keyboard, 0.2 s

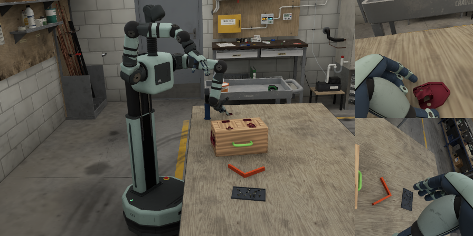R 101 419 1817, 0 100 0, 77 0 -64, 81, tips 13 -10 103, 18 89 104, 3 89 105, -11 90 102. L 319 878 2453, 65 74 15, 23 0 -97, 32, tips 13 -9 105, 13 -70 106, 5 -37 62, -9 -34 55. Base. Camera 892, -2 34 94, 100 5 0

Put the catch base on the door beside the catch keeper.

L> a3 r9 k1 j3
